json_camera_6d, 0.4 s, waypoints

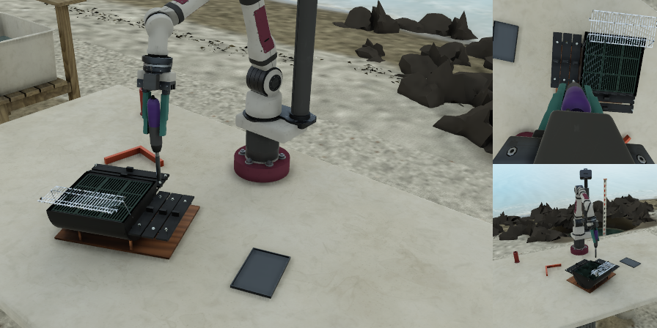R -217 -81 1311, -8 96 25, -97 -13 21, 29. Camera 839, 1 -87 -49
{"arm": {"position": [-0.217, -0.081, 1.311], "rotation": [-0.234, 0.230, -0.945, -0.969, -0.133, 0.208], "gripper": 0.029}}

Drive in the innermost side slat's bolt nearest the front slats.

{"arm": {"position": [-0.217, -0.082, 1.311], "rotation": [-0.233, 0.227, -0.946, -0.969, -0.136, 0.207], "gripper": 0.000}}
